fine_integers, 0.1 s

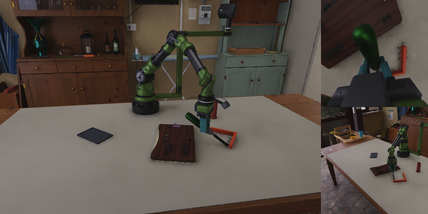R 425 231 70, -4 4 -100, -80 59 6, 32. Camera 1257 -93 507, -92 14 -36, 15 99 0
42537,23097,7007,14046,-27911,-910,3242

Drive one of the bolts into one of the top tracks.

42547,23181,7194,14062,-27954,-944,2247
